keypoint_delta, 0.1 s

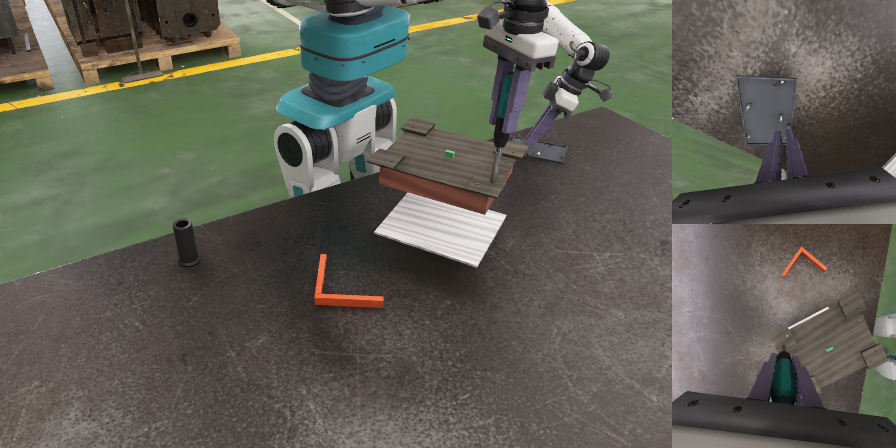R 299 480 963, -2 100 -1, -41 0 91, 27. L 522 758 1407, -36 93 8, -22 0 -98, 8. Base. Camera 802, 0 59 81, 100 0 0

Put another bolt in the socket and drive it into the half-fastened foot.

R501497498489501524511501475 L500500500500500495502500504 B500500500
